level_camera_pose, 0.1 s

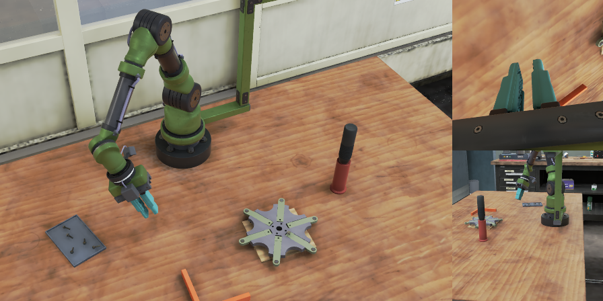R -166 1192 1064, 45 89 -8, 89 -43 15, 16. Camera 1290, 2 68 74, 100 -3 0
R458798516545589492589457515016

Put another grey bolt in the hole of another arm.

R447799517535593494587469539019
